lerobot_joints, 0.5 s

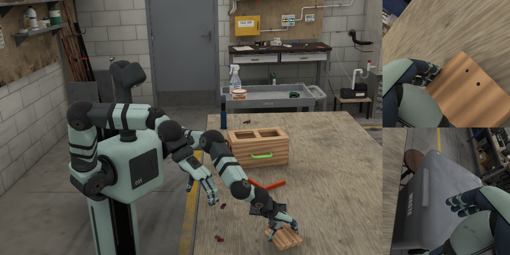R joints 163 14 36 94 44 -32 -14, 530 -142 330, 0 0 -100, 100 0 0, 81, tips 13 -10 103, 18 89 104, 3 89 105, -11 90 102. L joints 111 -11 22 56 61 -26 35, 632 181 40, -1 -1 -100, -48 -88 1, 81, tips 13 14 101, 18 -94 101, 3 -94 102, -10 -94 100. Torso joints 603. Base. Camera 1154 -887 892, -62 71 -34, 76 64 -5
{"right_j1.pos": 163.1, "right_j2.pos": 14.1, "right_j3.pos": 35.8, "right_j4.pos": 94.5, "right_j5.pos": 43.8, "right_j6.pos": -31.5, "right_j7.pos": -13.5, "right_grip.pos": 100, "right_thumb_x.pos": 12.6, "right_thumb_y.pos": -10.3, "right_thumb_z.pos": 103.3, "right_index_x.pos": 17.7, "right_index_y.pos": 89.0, "right_index_z.pos": 104.3, "right_middle_x.pos": 3.3, "right_middle_y.pos": 89.5, "right_middle_z.pos": 105.3, "right_ring_x.pos": -10.5, "right_ring_y.pos": 89.9, "right_ring_z.pos": 102.2, "left_j1.pos": 111.1, "left_j2.pos": -10.7, "left_j3.pos": 21.8, "left_j4.pos": 56.2, "left_j5.pos": 61.3, "left_j6.pos": -26.2, "left_j7.pos": 34.8, "left_grip.pos": 100, "left_thumb_x.pos": 12.5, "left_thumb_y.pos": 14.2, "left_thumb_z.pos": 100.8, "left_index_x.pos": 17.5, "left_index_y.pos": -93.6, "left_index_z.pos": 101.4, "left_middle_x.pos": 3.4, "left_middle_y.pos": -94.2, "left_middle_z.pos": 102.2, "left_ring_x.pos": -10.4, "left_ring_y.pos": -94.2, "left_ring_z.pos": 99.8, "t1.pos": 603.3, "forward.pos": 0.0, "left.pos": 0.0, "turn_left.pos": 0.0}

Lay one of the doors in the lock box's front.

{"right_j1.pos": 163.0, "right_j2.pos": 14.1, "right_j3.pos": 35.8, "right_j4.pos": 94.5, "right_j5.pos": 43.8, "right_j6.pos": -31.5, "right_j7.pos": -13.5, "right_grip.pos": 100, "right_thumb_x.pos": 12.5, "right_thumb_y.pos": -10.2, "right_thumb_z.pos": 103.3, "right_index_x.pos": 17.8, "right_index_y.pos": 89.0, "right_index_z.pos": 104.3, "right_middle_x.pos": 3.3, "right_middle_y.pos": 89.5, "right_middle_z.pos": 105.3, "right_ring_x.pos": -10.6, "right_ring_y.pos": 89.9, "right_ring_z.pos": 102.2, "left_j1.pos": 125.9, "left_j2.pos": -1.3, "left_j3.pos": 19.7, "left_j4.pos": 65.6, "left_j5.pos": 60.4, "left_j6.pos": -28.9, "left_j7.pos": 23.6, "left_grip.pos": 100, "left_thumb_x.pos": 12.4, "left_thumb_y.pos": 1.9, "left_thumb_z.pos": 103.8, "left_index_x.pos": 17.2, "left_index_y.pos": -80.7, "left_index_z.pos": 105.1, "left_middle_x.pos": 3.6, "left_middle_y.pos": -91.1, "left_middle_z.pos": 103.1, "left_ring_x.pos": -9.6, "left_ring_y.pos": -92.2, "left_ring_z.pos": 100.5, "t1.pos": 603.3, "forward.pos": 0.0, "left.pos": 0.1, "turn_left.pos": 0.0}
